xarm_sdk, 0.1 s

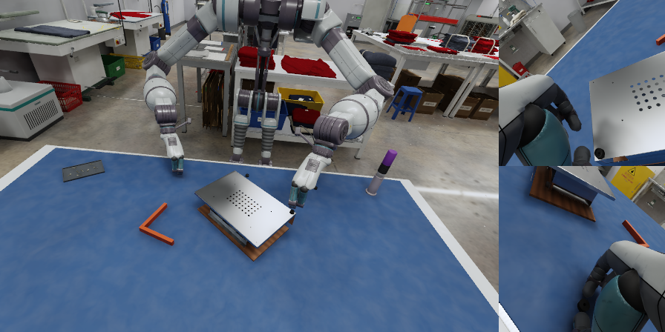R 515 -330 760, 0 0 -100, 92 40 0, 14, tips 25 34 133, 26 82 135, 9 54 92. L 790 156 912, 0 0 -100, -92 39 0, 14, tips 24 -34 133, 26 -82 135, 9 -54 93. Base. Camera 1365 -19 1461, -80 1 -60, -6 99 10
right.set_servo_cartesian([514.9, -330.3, 759.8, 179.9, 0.0, 113.7])
right.set_gripper_position(98)
right.move_thumb(24.6, 33.8, 133.0)
right.move_index(25.8, 81.9, 135.3)
right.move_middle(8.7, 54.0, 92.3)
left.set_servo_cartesian([789.7, 156.2, 911.9, 179.9, -0.2, -113.2])
left.set_gripper_position(98)
left.move_thumb(24.4, -34.1, 133.2)
left.move_index(25.8, -82.4, 135.3)
left.move_middle(8.8, -54.1, 92.8)
base.move(0.0, 0.0, 0.0)

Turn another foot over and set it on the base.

right.set_servo_cartesian([514.8, -330.3, 757.9, 179.9, 0.0, 113.7])
right.set_gripper_position(69)
right.move_thumb(23.6, 37.3, 133.0)
right.move_index(25.8, 77.9, 135.2)
right.move_middle(8.8, 53.8, 92.1)
left.set_servo_cartesian([789.7, 156.4, 911.4, 179.9, -0.2, -113.2])
left.set_gripper_position(100)
left.move_thumb(24.5, -34.2, 133.2)
left.move_index(25.9, -82.4, 135.3)
left.move_middle(8.8, -54.2, 93.0)
base.move(0.1, -0.1, 0.0)
